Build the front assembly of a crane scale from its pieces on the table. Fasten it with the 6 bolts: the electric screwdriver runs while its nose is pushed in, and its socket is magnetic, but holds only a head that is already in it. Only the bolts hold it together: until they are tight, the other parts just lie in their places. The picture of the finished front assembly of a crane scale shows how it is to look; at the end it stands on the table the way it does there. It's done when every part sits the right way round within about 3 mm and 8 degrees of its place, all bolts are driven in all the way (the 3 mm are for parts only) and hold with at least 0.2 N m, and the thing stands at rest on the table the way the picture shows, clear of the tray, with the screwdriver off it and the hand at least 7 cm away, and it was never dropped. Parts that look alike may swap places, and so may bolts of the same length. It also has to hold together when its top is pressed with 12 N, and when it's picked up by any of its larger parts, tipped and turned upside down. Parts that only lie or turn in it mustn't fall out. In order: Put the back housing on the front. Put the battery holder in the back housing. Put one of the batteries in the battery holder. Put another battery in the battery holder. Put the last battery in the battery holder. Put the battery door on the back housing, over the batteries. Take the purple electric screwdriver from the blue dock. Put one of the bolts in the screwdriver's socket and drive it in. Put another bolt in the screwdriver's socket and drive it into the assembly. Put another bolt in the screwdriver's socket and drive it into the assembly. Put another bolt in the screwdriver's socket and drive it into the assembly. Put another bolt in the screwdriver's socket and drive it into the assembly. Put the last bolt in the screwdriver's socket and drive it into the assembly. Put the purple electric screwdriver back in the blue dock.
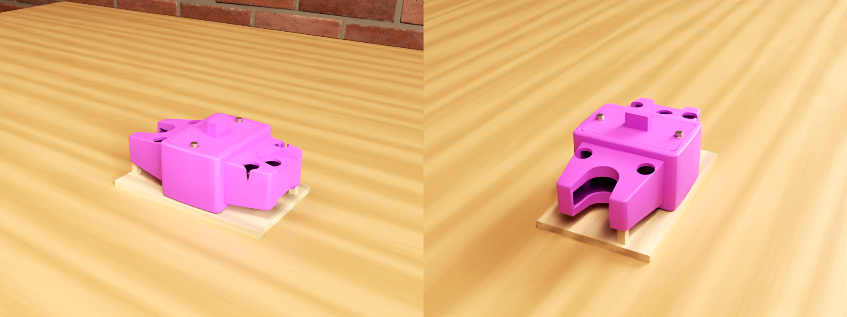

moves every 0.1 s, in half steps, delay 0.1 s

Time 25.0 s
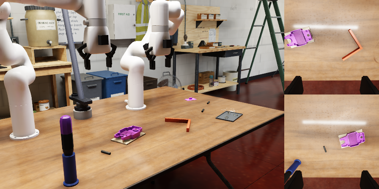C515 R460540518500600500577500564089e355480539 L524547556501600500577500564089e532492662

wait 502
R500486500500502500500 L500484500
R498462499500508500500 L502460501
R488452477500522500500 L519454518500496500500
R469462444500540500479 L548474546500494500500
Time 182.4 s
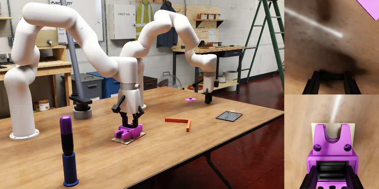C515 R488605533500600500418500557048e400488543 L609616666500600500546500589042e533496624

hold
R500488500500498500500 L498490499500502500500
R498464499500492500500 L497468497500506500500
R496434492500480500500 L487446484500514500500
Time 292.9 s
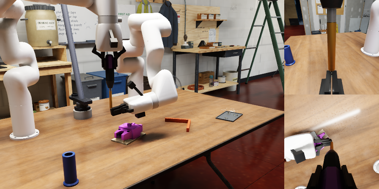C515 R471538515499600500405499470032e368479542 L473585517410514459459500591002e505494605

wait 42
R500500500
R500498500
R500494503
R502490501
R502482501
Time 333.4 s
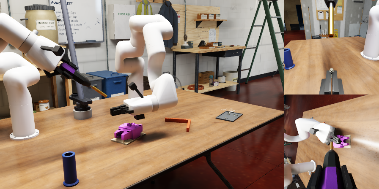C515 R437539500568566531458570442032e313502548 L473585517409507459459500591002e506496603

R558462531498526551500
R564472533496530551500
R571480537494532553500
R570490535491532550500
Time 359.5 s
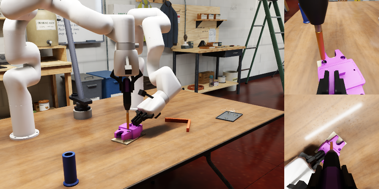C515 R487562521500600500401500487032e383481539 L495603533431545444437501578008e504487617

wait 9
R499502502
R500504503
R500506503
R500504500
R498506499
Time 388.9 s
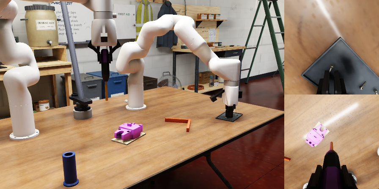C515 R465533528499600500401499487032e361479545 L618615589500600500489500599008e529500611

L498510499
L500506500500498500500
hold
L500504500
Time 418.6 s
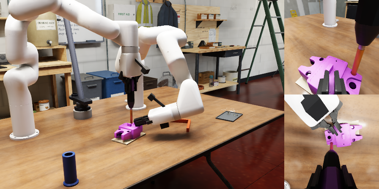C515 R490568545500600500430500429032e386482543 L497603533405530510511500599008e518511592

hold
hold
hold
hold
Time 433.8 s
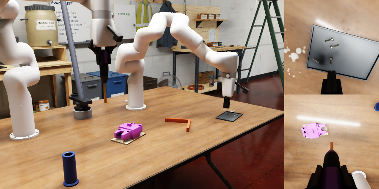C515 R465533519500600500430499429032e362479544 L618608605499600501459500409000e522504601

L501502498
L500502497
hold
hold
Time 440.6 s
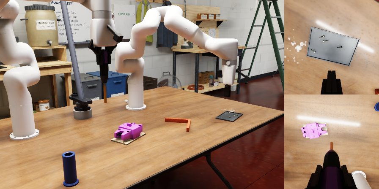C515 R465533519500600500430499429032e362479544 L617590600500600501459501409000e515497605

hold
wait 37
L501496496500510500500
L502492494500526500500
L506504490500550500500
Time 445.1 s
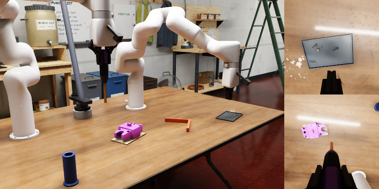C515 R465533519500600500430500429032e362479544 L618594597499600500422500437003e518498606

L506544490500584500500e520510501
L505548494498582499500
L505550494498580499500
L503548500500564500500
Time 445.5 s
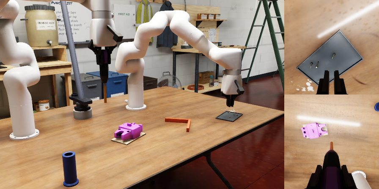C515 R465533519500600500430499429032e362479544 L620603595500600501400500490008e523500607

L501542498500538500500
L500526500498516499500
hold
L502500501
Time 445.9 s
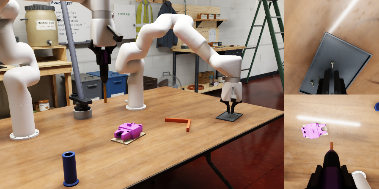C515 R465533519500600500430499429032e362479544 L620612595499600501403499522008e527502607

hold
hold
hold
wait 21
L500506500500502500500
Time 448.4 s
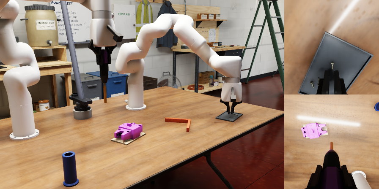C515 R465533519500600500430499429032e362479544 L620612595500600500403500522008e527502607

L500514500
L500520500
L498518499
L498516499
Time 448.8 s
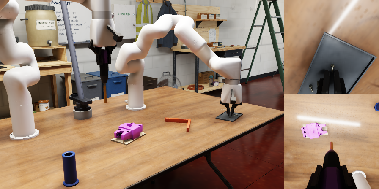C515 R465533519500600500430499429032e362479544 L620615595500600500403500523008e528503607

L498516499
hold
L500504500500500500492
hold
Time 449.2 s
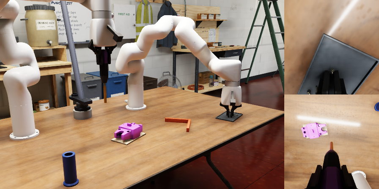C515 R465533519500600500430499429032e362479544 L620617595500600500403500523008e529504606

hold
hold
L499498502
Le498504493
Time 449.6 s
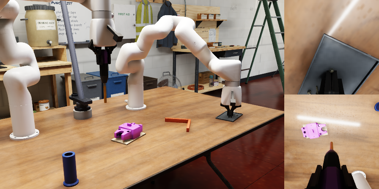C515 R465533519500600500430499429032e362479544 L620617595500600500403500523002e529504606

hold
L500504497
hold
L498504499
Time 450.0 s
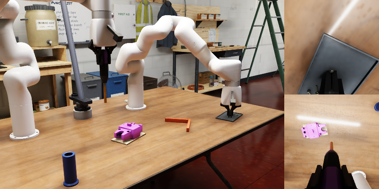C515 R465533519500600500430499429032e362479544 L620617595500600500403500523002e528504605

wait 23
R500498500500506500500 L498486499500502503500
R500498500500516500500 L495460496498506506500
R500498500500522500500 L481432489491512513500
R500498500500524500500 L453422478486518525500
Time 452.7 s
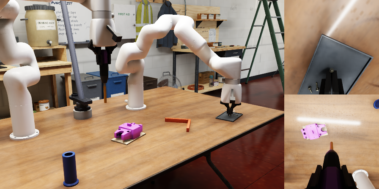C515 R465533519499600500425499434032e362479544 L619612594497600499404498526002e528503606

R500498500500524500500 L425436465483522533500
R500498500500526500500 L405450451479526537500
R500498500500518500500 L398468450476526537500
L395480450472526539500e500492513
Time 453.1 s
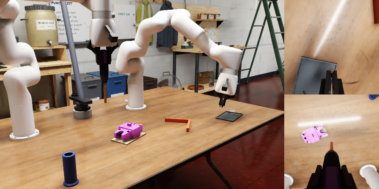C515 R465533519499600500414499448032e362479545 L604600587475596489411482542002e525496614

L392486448469526539500
L391488446468526538500
L391486446467524535500
L388486447467522532500
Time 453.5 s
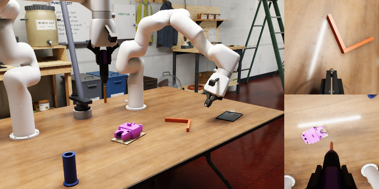C515 R465533519499600500414499449032e362479545 L582596577449583477427472562002e524494617

L386486443467520532500
L390486444467518530500
L393488446468514528500e494500495
L391488446468514525500
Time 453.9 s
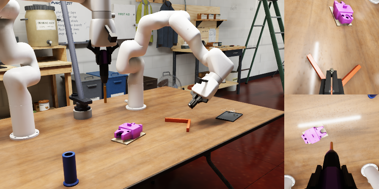C515 R465533519499600500414499449032e362479545 L560594565430564469442474577002e524493618

L388488447469512524500
L391486449472510521500
L391484446475506521500
L391484446477506517500
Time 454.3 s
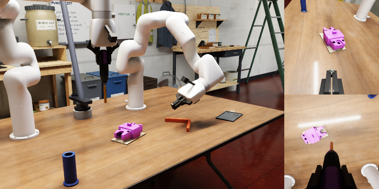C515 R465533519499600500414499449032e362479545 L537591554418545464453483586002e521492617

L395486450479504516500
L395486448480504514500
L397488449482502511500
L393488446484502510500e472496487
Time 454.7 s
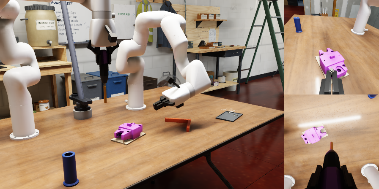C515 R465533519499600500414499449032e362479545 L516588544413530461457490590002e518491616

L397488449485502508500
L401490450488502508500
L399490449491500508500
L397492449492500506500
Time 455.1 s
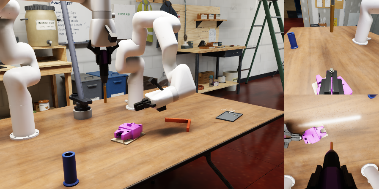C515 R465533519499600500414499449032e362479545 L494586533410520461460497591002e513491614

L395492453493500505500
L402494458495498503500
L419498465
L441502474498498499500
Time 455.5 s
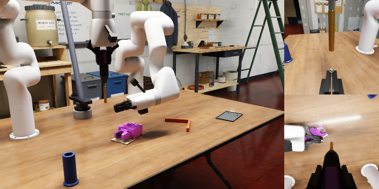C515 R465533519499600500414499449032e362479545 L474584524409515460460500592002e508491611

L467502483
hold
hold
hold
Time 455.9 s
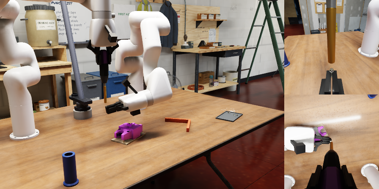C515 R465533519499600500414499449032e362479545 L468584521410516460459500591002e505491610

L500500500
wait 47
R502502501
R503508503500502500500
R503512503
R503510503
R503506500
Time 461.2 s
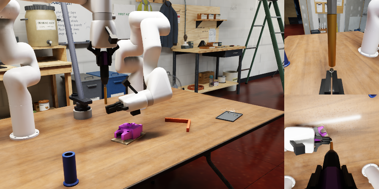C515 R465535519499600500413499450032e362479545 L468584521410516460459500591002e505491610

R500506500
R498504499
R498502499500498500500
R500500500500492500500
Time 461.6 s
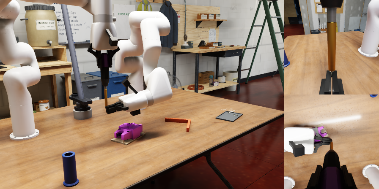C515 R465537519499600500413499450032e362479545 L468584521410516460459500591002e505491610

R500500500500490500500
R500498500500506500500
R500496500500522500500
R500498500500512500500
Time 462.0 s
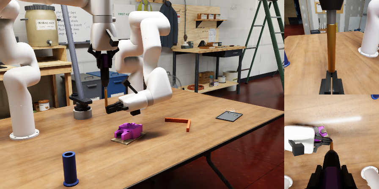C515 R465537519500600500415500448032e362479545 L468584521410516460459500591002e505491610

R500498500500494500500
hold
R500498500500496500500
hold
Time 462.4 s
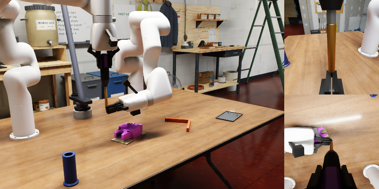C515 R465537519500600500413500450032e362479545 L468584521410516460459500591002e505491610

hold
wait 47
L500500500500500500514
L500500500500500500503
L507498504
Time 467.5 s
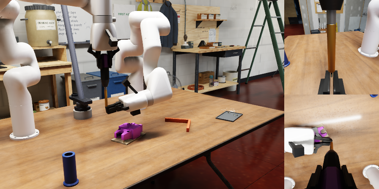C515 R465537519500600500413500450032e362479545 L468584521410516460459500591011e505491610

L526496509
L545496518507492495500
L552502528519476484500
L544508535525464477500
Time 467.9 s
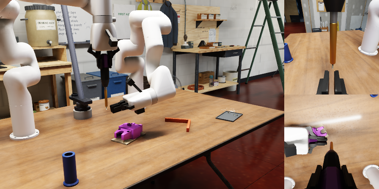C515 R465537519500600500413500450032e362479545 L474584523412519457455498590008e506490612

L534516537526456475500
L530520539525450477500
L523520538520448480500
L522524539514444483500
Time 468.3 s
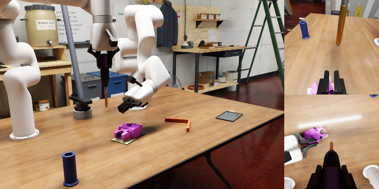C515 R465537519500600500413500450032e362479545 L481587531434541437429493570008e498482629

L521528537509442487500
R506500502 L520536538503442490500
R522506511 L518544534498444493500
R545514525 L514552530497450495500
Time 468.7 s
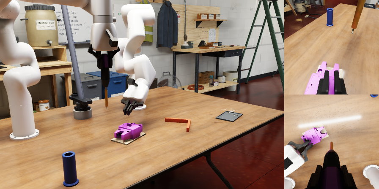C515 R466537520500600500413500450032e362479545 L486592538466548419407497537008e493479642

R564522539 L509550518497468495500
R577528545 L504542508
R583532547 L500528503
R587536545 L499520504
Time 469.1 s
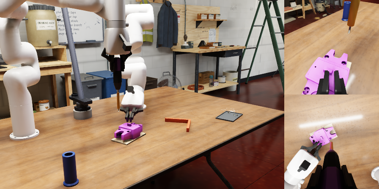C515 R480542527499600500413499450032e372480543 L487602541483547413402500520008e493480636

R580544545 L500518506
R571550540 L501518508
R560558535
R543560521 L499518507504498501500
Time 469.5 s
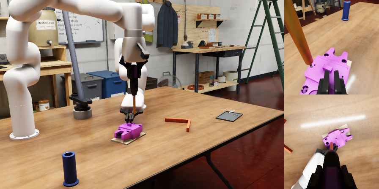C515 R496552536499600500413499450032e388483541 L487603541483545412402501520008e494481634

R522550508
R509536502e510504506
R500518500
hold
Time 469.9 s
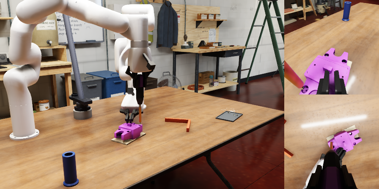C515 R500562538500600500413499450032e394485540 L487603541483545412402501519008e494481633

hold
hold
hold
hold
hold
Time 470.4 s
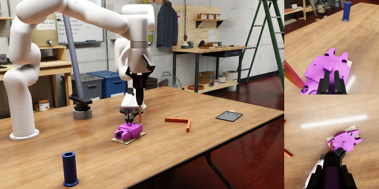C515 R500562538500600500413500450032e394485541 L487603541483545412402501519008e494481633

hold
hold
hold
hold
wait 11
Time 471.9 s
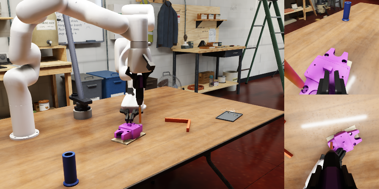C515 R500562538500600500413500450032e394485541 L487603541483545412402501519008e494481633

hold
hold
hold
hold
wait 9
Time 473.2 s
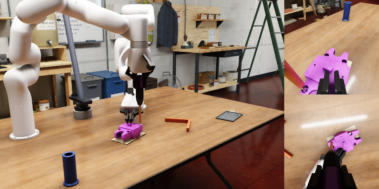C515 R500562538500600500413500450032e394485541 L487603541483545412402501519008e494481633

hold
hold
hold
hold
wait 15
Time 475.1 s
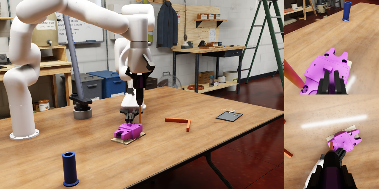C515 R500562538500600500413500450032e394485541 L487603541483545412402501519008e494481633

hold
R497502500
R495504503
R496506505
R499504504
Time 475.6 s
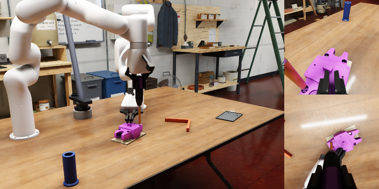C515 R499563538500600500413500450032e394485541 L487603541483545412402501519008e494481633

R500506503
R500506500
R500504500
R498504499
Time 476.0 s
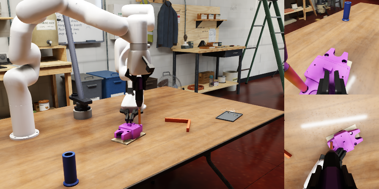C515 R499565539500600500413500450032e394485541 L487603541483545412402501519008e494481633

R498504499
R500502500
R500500500
R500500500
